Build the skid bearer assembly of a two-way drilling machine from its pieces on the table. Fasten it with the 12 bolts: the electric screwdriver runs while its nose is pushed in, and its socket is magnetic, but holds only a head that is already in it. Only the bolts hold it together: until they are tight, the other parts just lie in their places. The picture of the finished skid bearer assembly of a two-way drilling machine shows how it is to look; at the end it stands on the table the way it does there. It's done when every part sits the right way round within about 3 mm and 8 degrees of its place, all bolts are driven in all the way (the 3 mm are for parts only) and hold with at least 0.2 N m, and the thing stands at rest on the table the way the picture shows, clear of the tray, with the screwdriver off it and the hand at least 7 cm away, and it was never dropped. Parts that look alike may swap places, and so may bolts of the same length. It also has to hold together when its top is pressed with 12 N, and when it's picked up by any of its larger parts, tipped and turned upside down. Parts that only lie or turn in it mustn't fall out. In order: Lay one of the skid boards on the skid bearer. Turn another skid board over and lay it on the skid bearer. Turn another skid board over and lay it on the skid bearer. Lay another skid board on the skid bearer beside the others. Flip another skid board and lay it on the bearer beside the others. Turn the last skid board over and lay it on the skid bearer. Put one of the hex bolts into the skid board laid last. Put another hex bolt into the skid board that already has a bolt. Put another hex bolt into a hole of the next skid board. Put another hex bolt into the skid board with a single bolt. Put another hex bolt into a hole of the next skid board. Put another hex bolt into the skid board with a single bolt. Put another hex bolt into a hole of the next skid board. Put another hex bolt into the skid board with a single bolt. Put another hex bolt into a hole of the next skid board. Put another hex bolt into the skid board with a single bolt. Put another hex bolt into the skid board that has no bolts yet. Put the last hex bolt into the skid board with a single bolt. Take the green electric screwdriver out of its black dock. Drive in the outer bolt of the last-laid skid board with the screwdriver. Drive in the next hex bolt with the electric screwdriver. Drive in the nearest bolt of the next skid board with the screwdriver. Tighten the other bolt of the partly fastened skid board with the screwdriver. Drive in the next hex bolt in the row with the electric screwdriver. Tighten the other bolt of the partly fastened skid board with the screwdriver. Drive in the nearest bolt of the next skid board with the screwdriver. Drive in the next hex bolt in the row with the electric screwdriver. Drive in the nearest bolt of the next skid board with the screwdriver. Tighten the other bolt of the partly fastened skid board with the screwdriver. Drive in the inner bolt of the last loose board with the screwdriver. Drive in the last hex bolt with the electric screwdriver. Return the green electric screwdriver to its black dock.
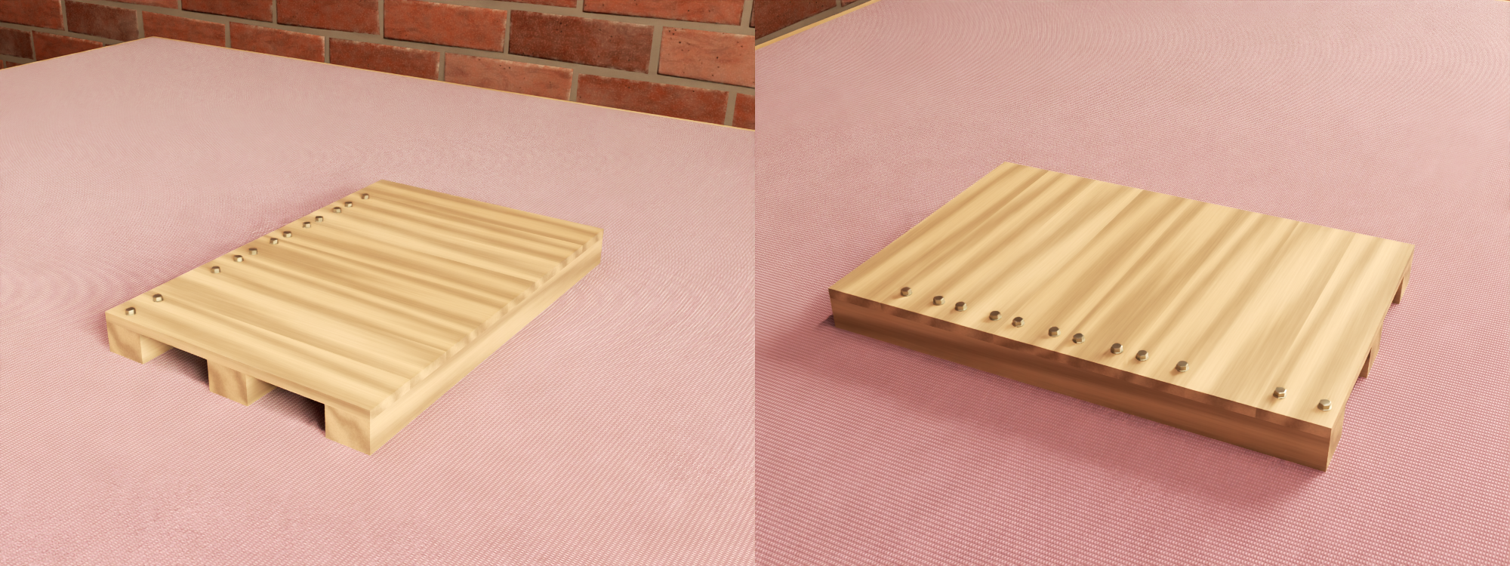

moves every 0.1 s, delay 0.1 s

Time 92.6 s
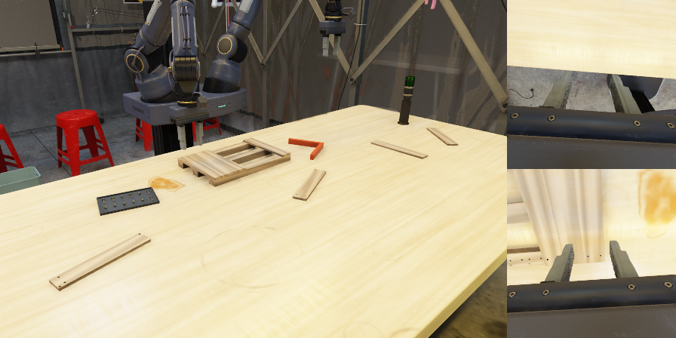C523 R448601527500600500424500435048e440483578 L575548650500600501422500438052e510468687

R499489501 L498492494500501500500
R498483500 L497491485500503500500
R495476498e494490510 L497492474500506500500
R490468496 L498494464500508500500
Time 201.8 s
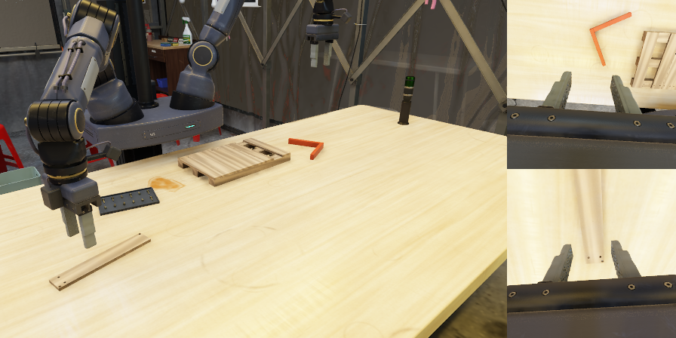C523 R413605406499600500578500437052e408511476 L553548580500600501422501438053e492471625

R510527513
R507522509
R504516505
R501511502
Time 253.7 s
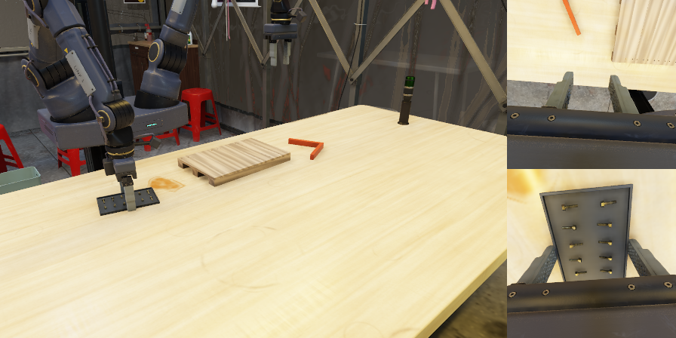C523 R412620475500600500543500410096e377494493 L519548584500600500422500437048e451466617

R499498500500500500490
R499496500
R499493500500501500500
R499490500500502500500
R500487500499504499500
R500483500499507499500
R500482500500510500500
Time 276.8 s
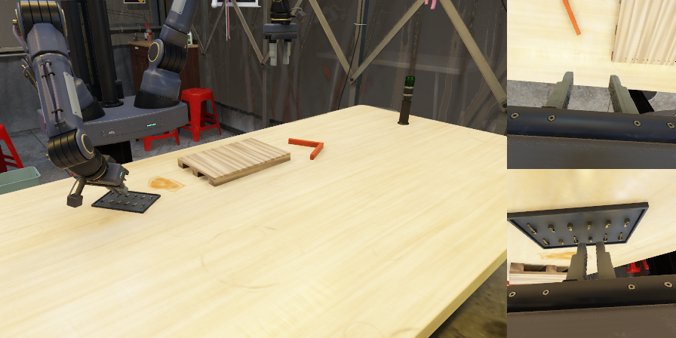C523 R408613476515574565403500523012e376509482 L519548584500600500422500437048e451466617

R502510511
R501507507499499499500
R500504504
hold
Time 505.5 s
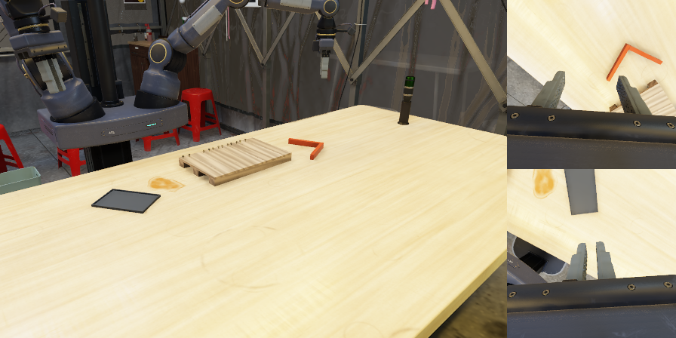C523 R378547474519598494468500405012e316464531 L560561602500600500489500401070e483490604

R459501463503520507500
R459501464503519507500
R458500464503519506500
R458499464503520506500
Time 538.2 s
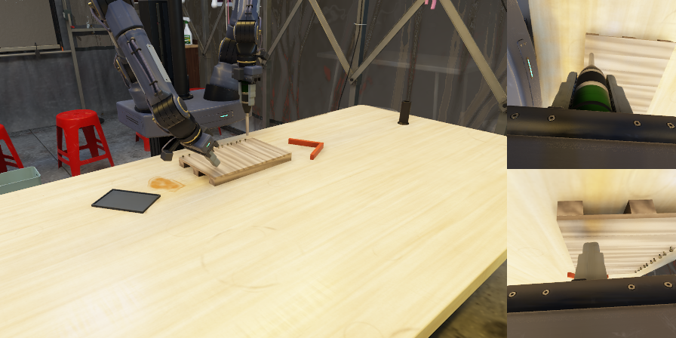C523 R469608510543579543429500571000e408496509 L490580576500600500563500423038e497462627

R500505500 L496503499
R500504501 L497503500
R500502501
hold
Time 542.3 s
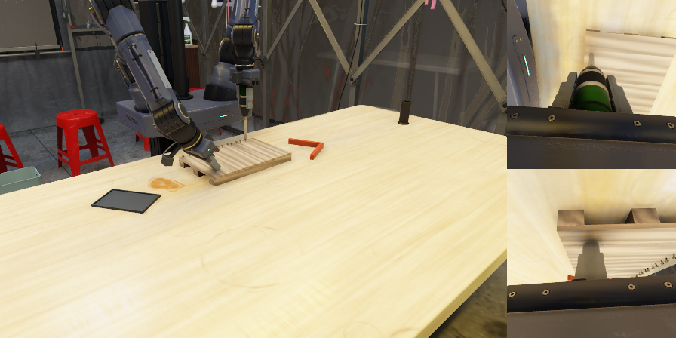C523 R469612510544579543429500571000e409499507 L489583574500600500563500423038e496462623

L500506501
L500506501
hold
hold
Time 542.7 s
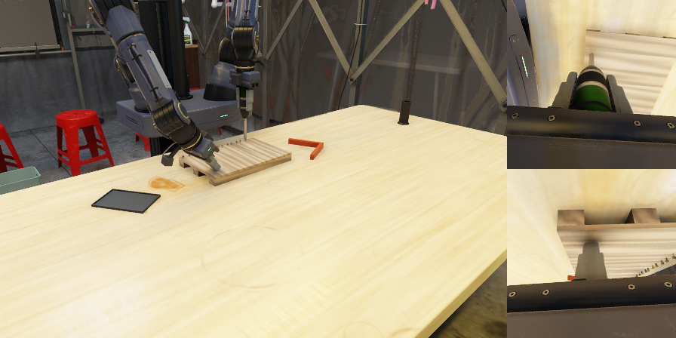C523 R469612510544579543429500571000e409499507 L489584574500600500563500423038e496463621

L500502501
L500503501
L500504501
hold
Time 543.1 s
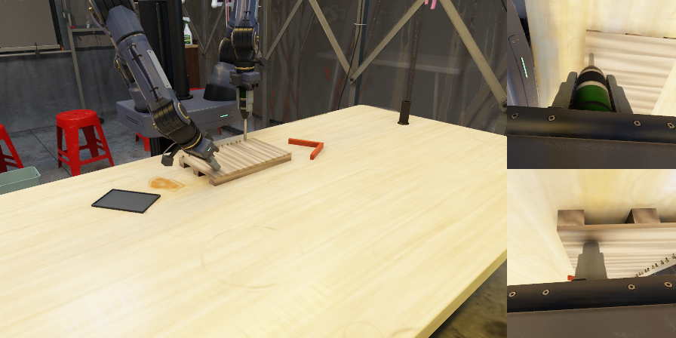C523 R469612510544579543429500571000e409499507 L489584574500600500563500423038e496463620

L500503501
L500504501
hold
hold
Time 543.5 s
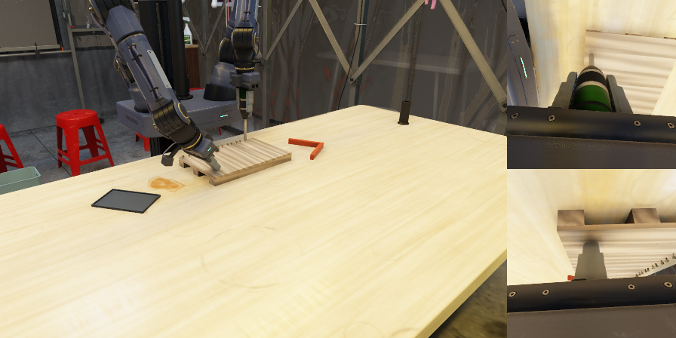C523 R469612510544579543429500571000e409499507 L489585574500600500563501423038e496463620

L500504501
hold
L500504501
hold
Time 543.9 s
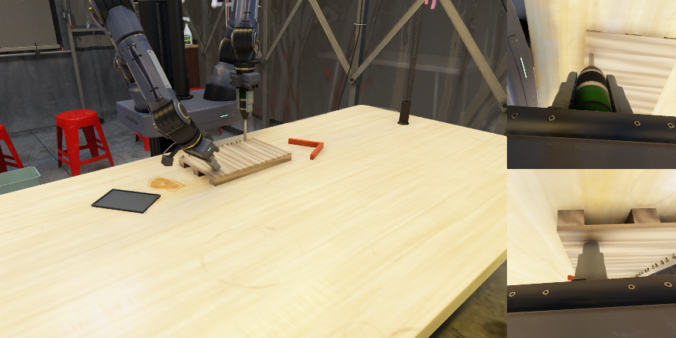C523 R469612510544579543429500571000e409499507 L489585574500600500563501423038e496463620

L500505501
hold
L500504501
hold
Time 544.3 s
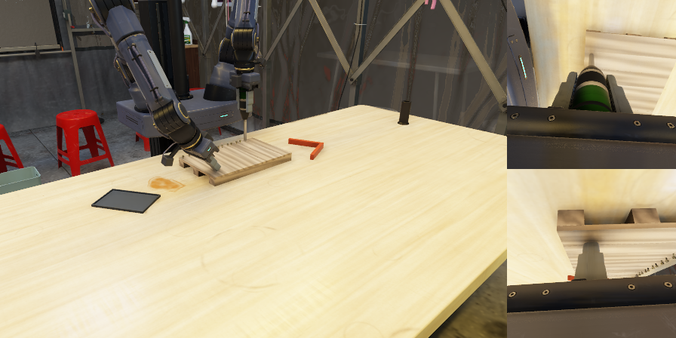C523 R469612510544579543429500571000e409499507 L489585574500600500563501423038e496463620

hold
L500504501
hold
L500505501
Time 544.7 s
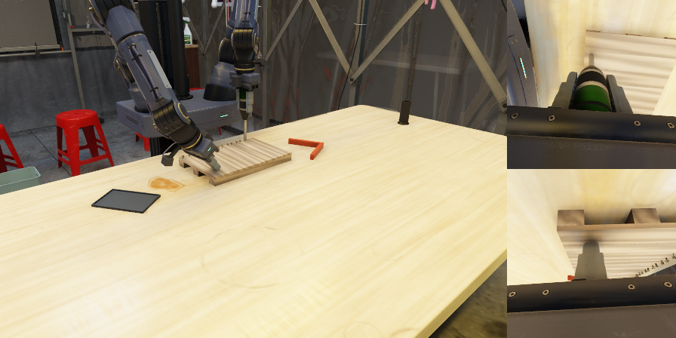C523 R469612510544579543429500571000e409499507 L489585574500600500563501423038e496463620

hold
L500504501
hold
L500504501
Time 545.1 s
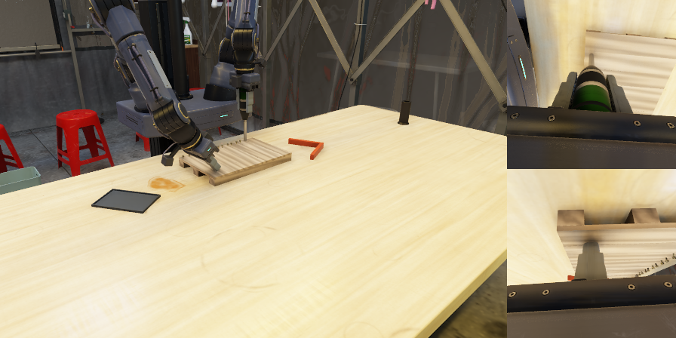C523 R469612510544579543429500571000e409499507 L489585574500600500563501423038e496463619

hold
L500505501
hold
L500504501
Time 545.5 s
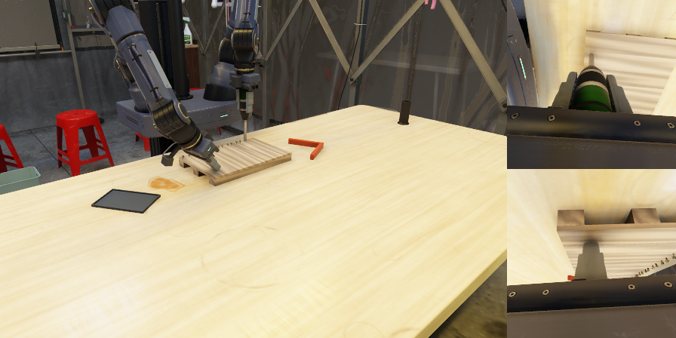C523 R469612510544579543429500571000e409499507 L489585574500600500563501423038e496463619

hold
hold
L500504501
hold
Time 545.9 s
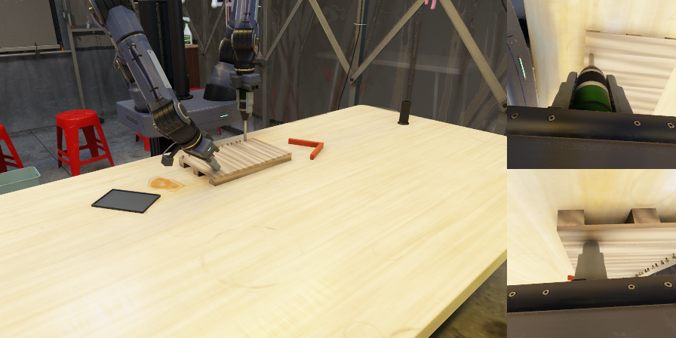C523 R469612510544579543429500571000e409499507 L489586574500600500563501423038e496463619

L500505501
hold
L500504501
hold
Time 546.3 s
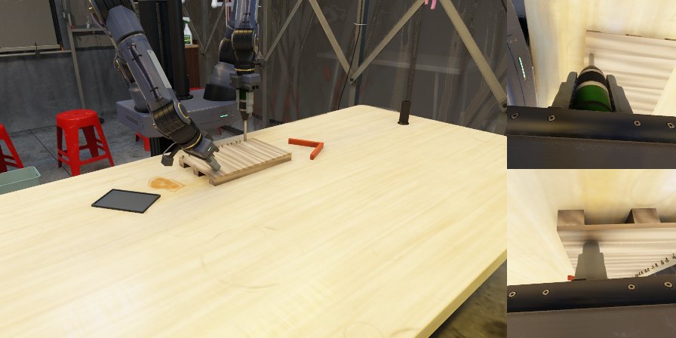C523 R469612510544579543429500571000e409499507 L489586574500600500564501423038e496463619

hold
hold
hold
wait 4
Le461497489
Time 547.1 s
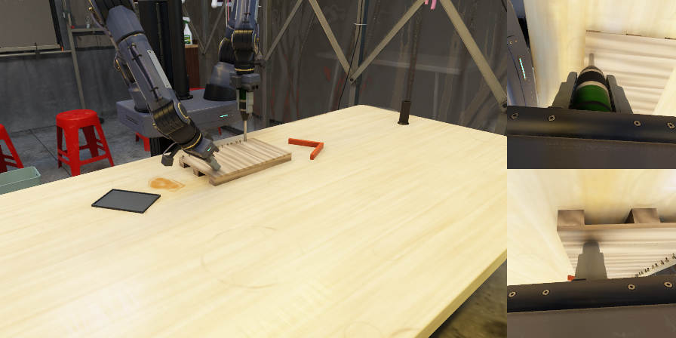C523 R469612510544579543429500571000e409499507 L489586574500600500563501423038e496463619

hold
hold
hold
L500505501
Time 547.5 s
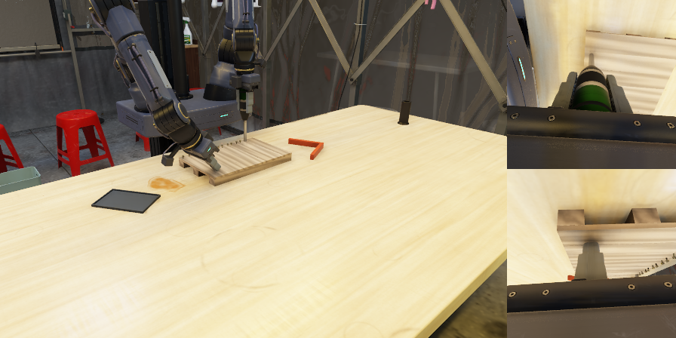C523 R469612510544579543429500571000e409499507 L489586574500600500563500423038e486462618

hold
hold
hold
hold
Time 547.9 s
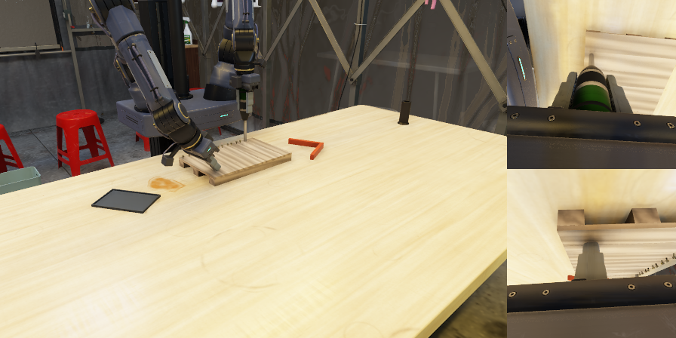C523 R469612510544579543429500571000e409499507 L489586574500600500563500423038e486462618

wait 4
L500504501
L500503501
L500501501
L499497501
L499493501
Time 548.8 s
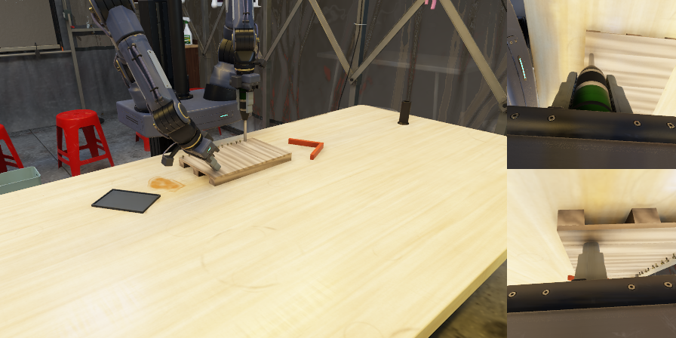C523 R469612510544579543429500571000e409499507 L489585574500600500563501423038e486462618

L499491500
L498489499
L495490497
L492493494
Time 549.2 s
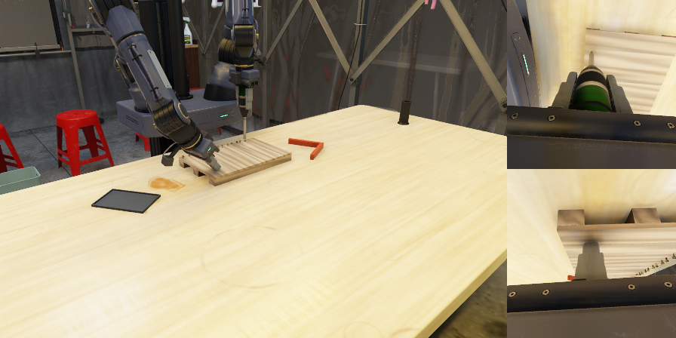C523 R469612510544579543429500571000e409498507 L488582574500600500563500423038e486461621

L491497493
L491500494
L494501497
L498501499
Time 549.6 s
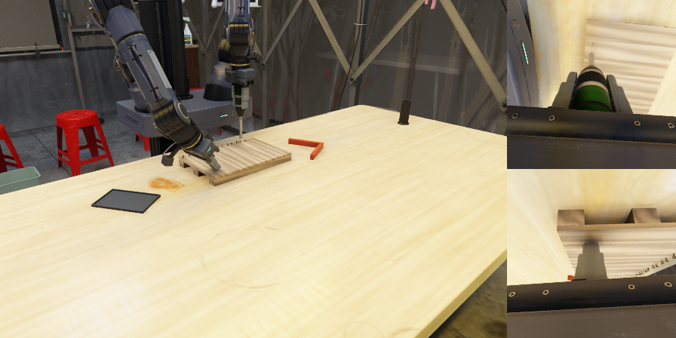C523 R469612510544579543429500571000e409498507 L484581571500600500563500423038e485461620

R499503501 L500500500
hold
R499502501
hold
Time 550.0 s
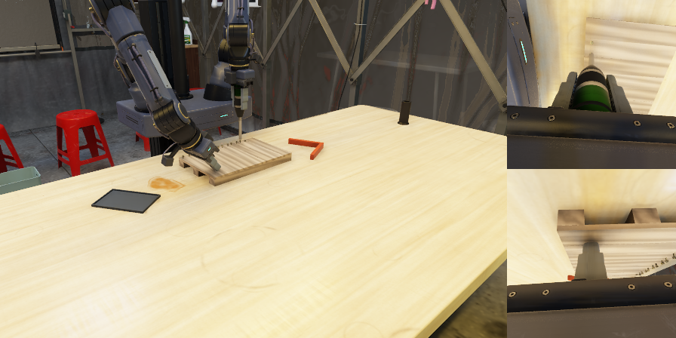C523 R469612510544579543429500571000e409499507 L484582571500600500563500423038e484461619

hold
hold
hold
hold
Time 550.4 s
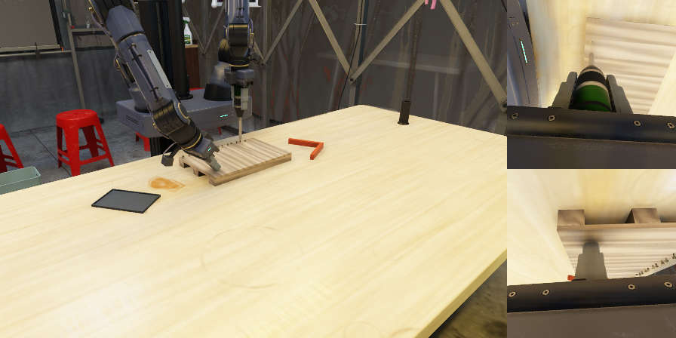C523 R469612510544579543429500571000e409498507 L484582571500600500563500423038e484461619

hold
hold
hold
hold
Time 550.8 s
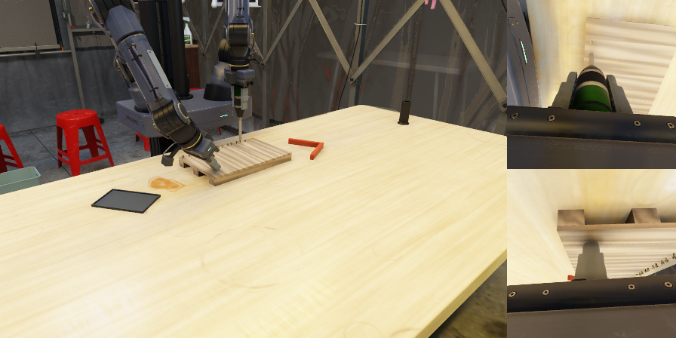C523 R469612510544579543429500571000e409498507 L484582571500600500563500423038e484461619

hold
hold
hold
hold
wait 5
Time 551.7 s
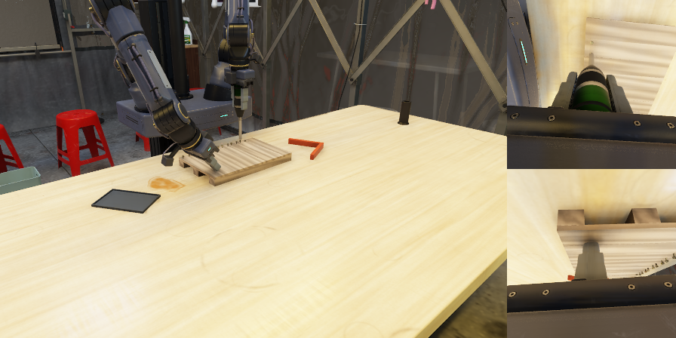C523 R469612510544579543429500571000e409498507 L484582571500600500563500423038e484461619

L499501501
L499503501
L499505501
L499505501
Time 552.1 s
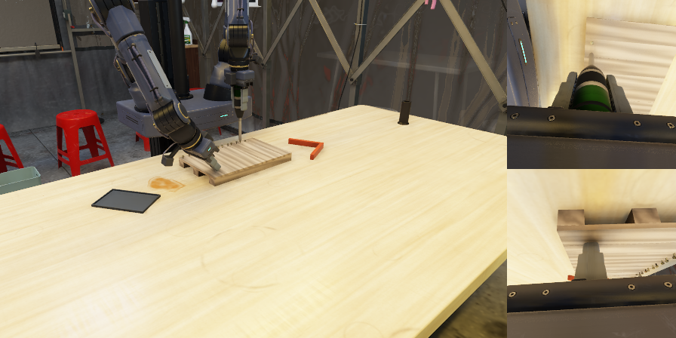C523 R469612510544579543429500571000e409498507 L484583571500600500563500423038e484461618

L500506501
L500506501500500500500
hold
R499503501 L500504501
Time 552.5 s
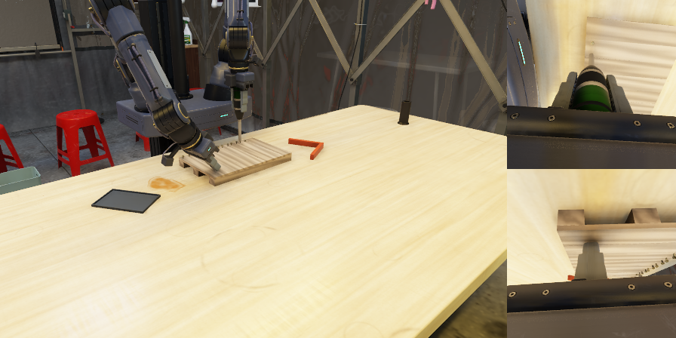C523 R469612510544579543429501571000e409499507 L484584571500600501563501423038e484462617

hold
R499502501
L500503501
L500504501
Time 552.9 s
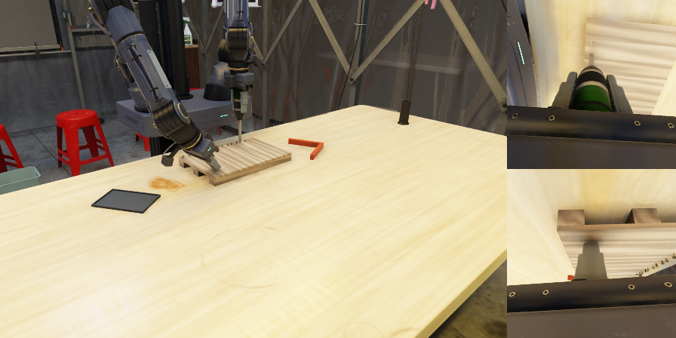C523 R469612510544579543429500571000e409499507 L484584571500600500563500423038e483462616

hold
L500504502
hold
hold
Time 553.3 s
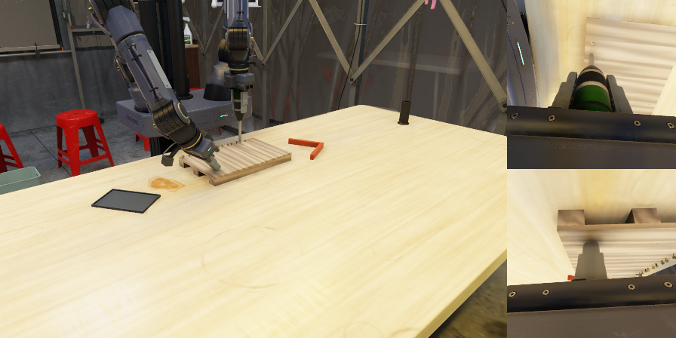C523 R469612510544579543429500571000e409499507 L484585571500600501563501423038e483462616

L500504501
hold
L500504501
hold
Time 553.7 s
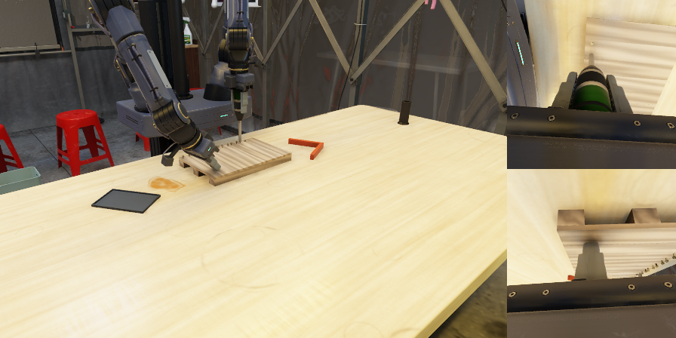C523 R469612510544579543429500571000e409499507 L484585571500600501563501423038e483462616

L500505502
hold
hold
L500504501
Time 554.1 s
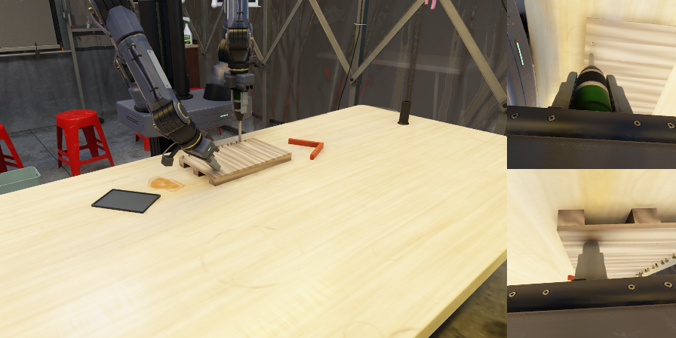C523 R469612510544579543429500571000e409499507 L484585571500600500563500423038e483462616

hold
hold
L500504502
hold
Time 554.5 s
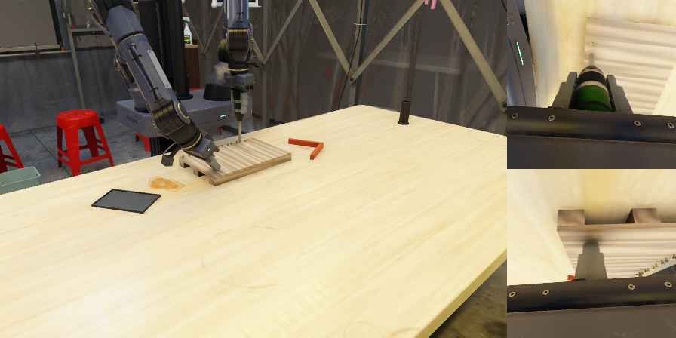C523 R469612510544579543429500571000e409499507 L484585571500600501563501423038e483462615

L500504502
L500505501
hold
hold
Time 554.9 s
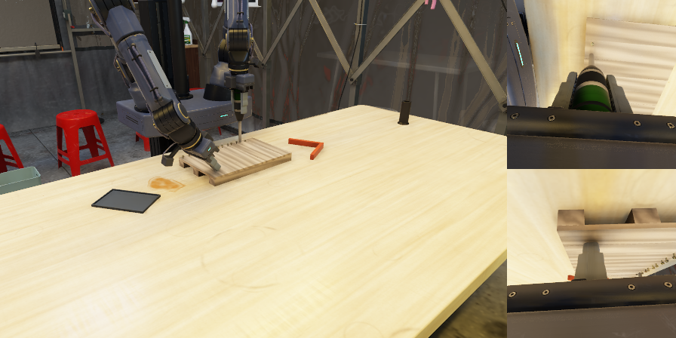C523 R469612510544579543429500571000e409499507 L484585571500600500563501423038e483462615

L500504502
hold
hold
L500504501
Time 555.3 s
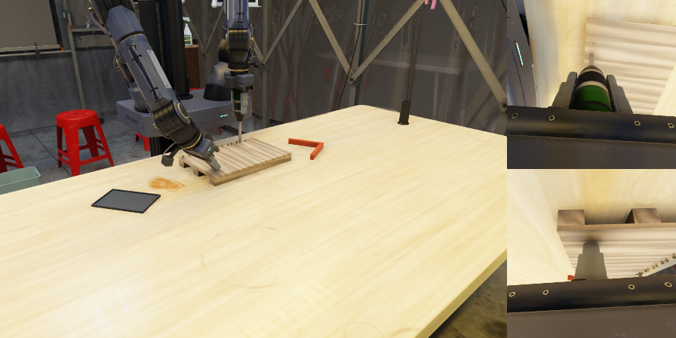C523 R469612510544579543429500571000e409499507 L484585571500600500563500423038e483462615

hold
L500505501
hold
hold
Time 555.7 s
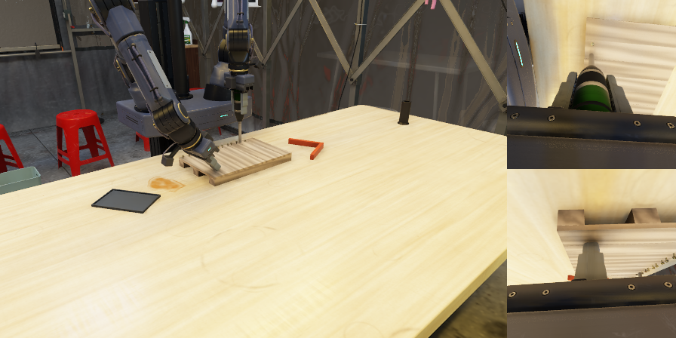C523 R469612510544579543429500571000e409499507 L484586571500600501563501423038e483462615

hold
hold
hold
hold
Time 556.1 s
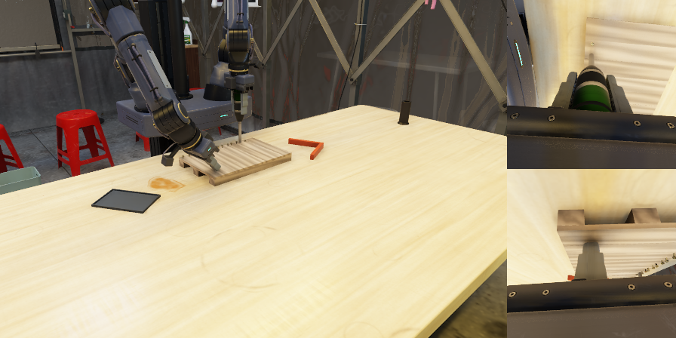C523 R469612510544579543429500571000e409499507 L484586571500600501564501423038e483462615

hold
hold
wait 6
L499503502
L499501502
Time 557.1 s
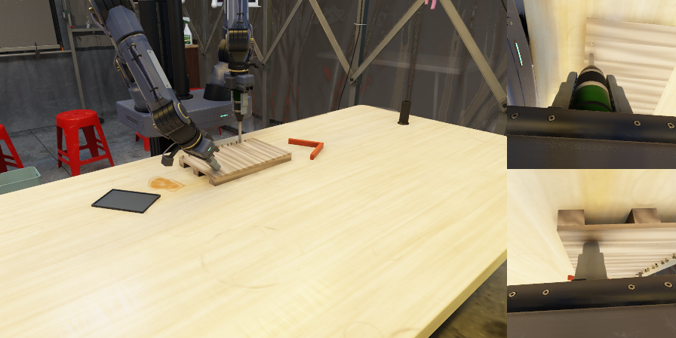C523 R469612510544579543429500571000e409499507 L484586571500600501563501423038e483462615

L499499501
L500498501500500500500
L500497501
L500497501500498500500
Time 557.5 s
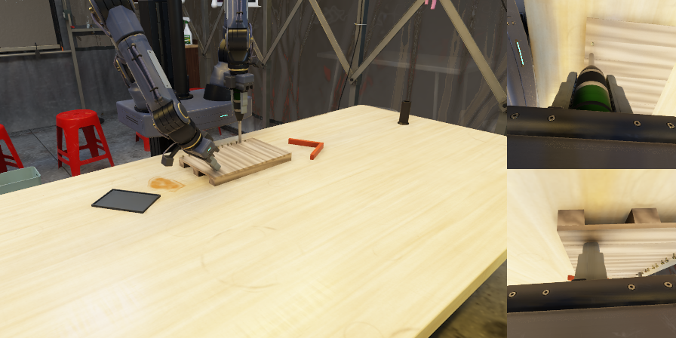C523 R469612510544579543429500571000e409499507 L484585571500600500563500423038e483462616

L500497501500495500500
L500497502500493500500
L500498502500495500500
hold
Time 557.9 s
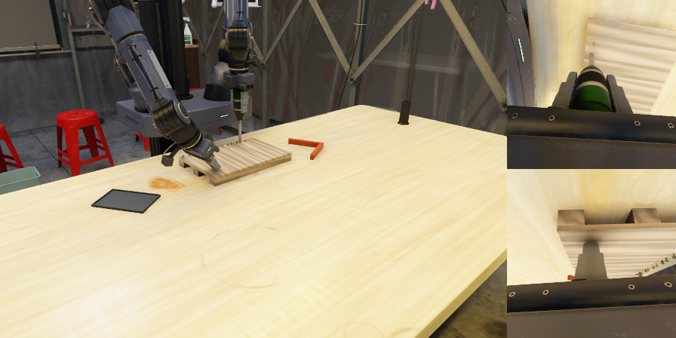C523 R469612510544579543429500571000e409498507 L484584571500600500568500427038e483462616

L499500501500501500500
L500500501500504500500
R499503501 L500500501501506500500
L500500501501506500500
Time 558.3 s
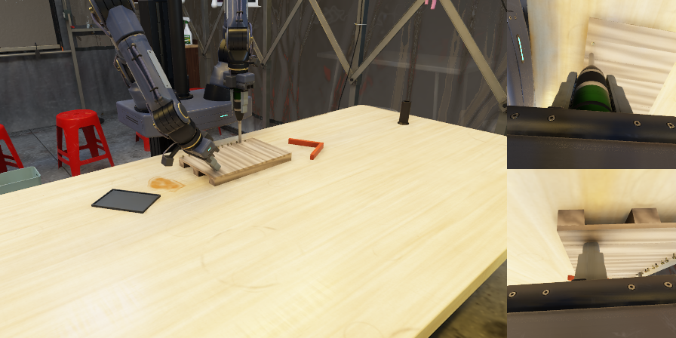C523 R469612510544579543429500571000e409498507 L484585571500600500567500426038e482462616

hold
R499502501 L500500502500501500500
hold
hold
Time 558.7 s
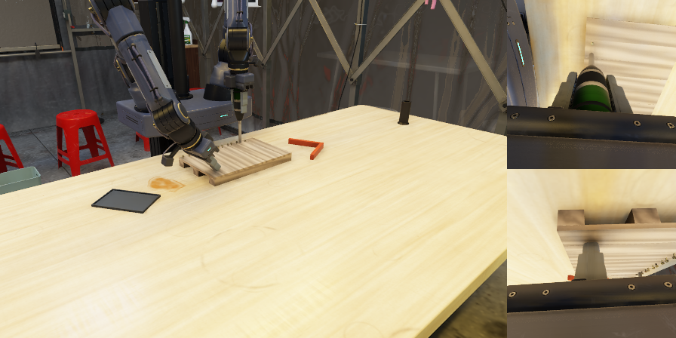C523 R469612510544579543429500571000e409499507 L484585571500600500563500423038e483462616

L500500501
hold
L500502501
L500503501
L500504501
